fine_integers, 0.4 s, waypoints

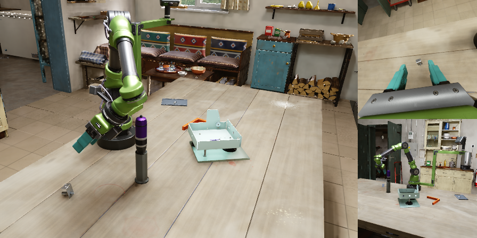R 140 -337 950, -65 -17 -74, -12 99 -12, 55. Camera 668 -895 1361, -36 84 -41, 91 41 4
14034,-33674,94986,884,-24117,2022,5503

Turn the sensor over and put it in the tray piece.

12490,-35085,85865,2392,-23086,1597,5671
